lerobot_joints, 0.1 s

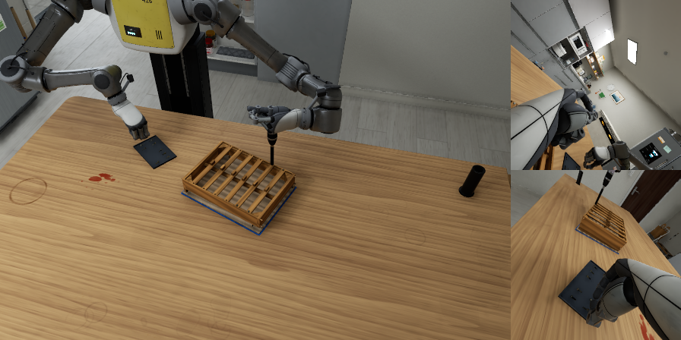R joints 58 31 -79 129 41 -72 49, 425 73 815, -10 -8 -99, 48 87 -12, 0, tips 18 41 123, 19 61 124, 7 47 80, -11 43 71. L joints 2 55 34 83 145 -94 28, 447 502 1051, -30 -94 13, -95 30 -3, 0, tips 25 -82 121, 26 -86 103, 5 -34 64, -12 -33 59. Torso joints 667. Base. Camera 1395 764 1816, -66 -18 -73, -25 97 -1
{"right_j1.pos": 58.3, "right_j2.pos": 31.5, "right_j3.pos": -79.0, "right_j4.pos": 129.3, "right_j5.pos": 41.0, "right_j6.pos": -71.8, "right_j7.pos": 49.1, "right_grip.pos": 0, "right_thumb_x.pos": 18.1, "right_thumb_y.pos": 41.1, "right_thumb_z.pos": 122.6, "right_index_x.pos": 18.8, "right_index_y.pos": 61.2, "right_index_z.pos": 124.3, "right_middle_x.pos": 7.1, "right_middle_y.pos": 46.9, "right_middle_z.pos": 80.1, "right_ring_x.pos": -10.9, "right_ring_y.pos": 43.2, "right_ring_z.pos": 71.5, "left_j1.pos": 2.0, "left_j2.pos": 54.6, "left_j3.pos": 34.2, "left_j4.pos": 83.4, "left_j5.pos": 145.5, "left_j6.pos": -93.5, "left_j7.pos": 28.1, "left_grip.pos": 0, "left_thumb_x.pos": 24.9, "left_thumb_y.pos": -81.9, "left_thumb_z.pos": 120.8, "left_index_x.pos": 25.9, "left_index_y.pos": -86.2, "left_index_z.pos": 103.4, "left_middle_x.pos": 5.2, "left_middle_y.pos": -34.4, "left_middle_z.pos": 63.7, "left_ring_x.pos": -12.3, "left_ring_y.pos": -33.0, "left_ring_z.pos": 59.3, "t1.pos": 666.8, "forward.pos": 0.0, "left.pos": 0.0, "turn_left.pos": 0.0}

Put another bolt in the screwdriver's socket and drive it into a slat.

{"right_j1.pos": 58.3, "right_j2.pos": 31.5, "right_j3.pos": -78.9, "right_j4.pos": 129.3, "right_j5.pos": 41.0, "right_j6.pos": -71.8, "right_j7.pos": 49.1, "right_grip.pos": 0, "right_thumb_x.pos": 18.0, "right_thumb_y.pos": 41.5, "right_thumb_z.pos": 122.6, "right_index_x.pos": 18.8, "right_index_y.pos": 60.3, "right_index_z.pos": 124.0, "right_middle_x.pos": 7.0, "right_middle_y.pos": 46.7, "right_middle_z.pos": 80.0, "right_ring_x.pos": -11.0, "right_ring_y.pos": 43.4, "right_ring_z.pos": 71.1, "left_j1.pos": 1.9, "left_j2.pos": 54.5, "left_j3.pos": 34.3, "left_j4.pos": 83.4, "left_j5.pos": 145.4, "left_j6.pos": -93.5, "left_j7.pos": 28.0, "left_grip.pos": 0, "left_thumb_x.pos": 28.2, "left_thumb_y.pos": -95.3, "left_thumb_z.pos": 109.7, "left_index_x.pos": 24.8, "left_index_y.pos": -79.4, "left_index_z.pos": 102.8, "left_middle_x.pos": 5.2, "left_middle_y.pos": -39.2, "left_middle_z.pos": 60.2, "left_ring_x.pos": -12.4, "left_ring_y.pos": -35.3, "left_ring_z.pos": 56.4, "t1.pos": 666.8, "forward.pos": 0.0, "left.pos": -0.2, "turn_left.pos": 0.0}
